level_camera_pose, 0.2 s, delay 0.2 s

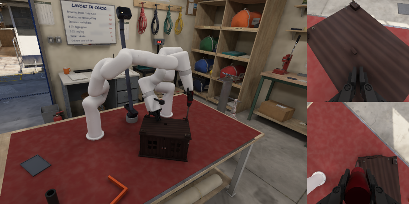R 258 402 979, 32 95 -5, -21 2 -98, 36. L 58 557 954, 40 81 -43, -73 0 -69, 7. Camera 762, 2 42 91, 100 -5 0
R564601495532595495479502402036 L514639488540581457427500431007

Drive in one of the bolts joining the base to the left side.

R564603494531595494479500402027 L515641489540581457427500431009
